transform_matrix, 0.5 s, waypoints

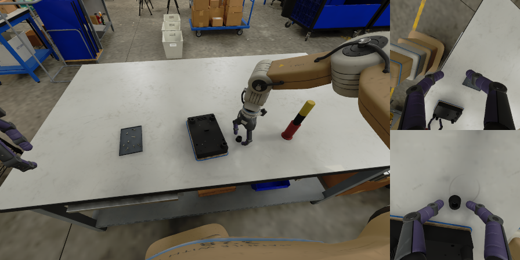R 456 -321 21, 0 2 -100, -99 -12 -1, 44, tips 0 -31 146, 0 30 147. L 370 290 276, 0 1 -100, 90 43 0, 44, tips 0 30 146, 0 -30 146. Base. Head -15 50. Camera 98 -20 581, 62 -17 -77, -26 -97 0
right matrix: 0.115 -0.993 0.005 0.456 -0.993 -0.115 0.022 -0.321 -0.021 -0.007 -1.000 0.021; gripper: 0.044; thumb: 0.000 -0.031 0.146; index: 0.000 0.030 0.147
left matrix: -0.435 0.901 -0.004 0.370 0.901 0.435 0.006 0.290 0.007 -0.001 -1.000 0.276; gripper: 0.044; thumb: 0.000 0.030 0.146; index: 0.000 -0.030 0.146
base: 0.000 0.000 0.000
head: -0.261 0.873

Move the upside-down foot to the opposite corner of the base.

right matrix: 0.171 -0.985 0.008 0.459 -0.985 -0.171 0.022 -0.325 -0.020 -0.011 -1.000 0.085; gripper: 0.047; thumb: 0.000 -0.033 0.146; index: 0.000 0.032 0.147
left matrix: -0.434 0.901 -0.003 0.370 0.901 0.435 0.005 0.290 0.006 -0.001 -1.000 0.277; thumb: 0.000 0.031 0.146
head: -0.259 0.873
